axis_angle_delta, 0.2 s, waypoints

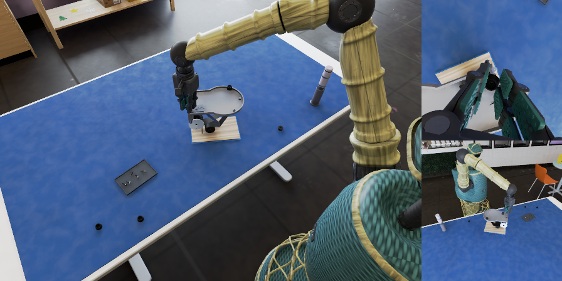R 768 -261 223, -1 0 -100, 98 -17 -1, 19. Base. Camera 395 410 981, 23 -57 -79, -92 -38 0

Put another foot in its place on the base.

position: 0.0 0.1 -0.2; rotation: -0.77 -0.50 -0.39 0.2; gripper: 1.1
base: 0.0 0.0 0.0
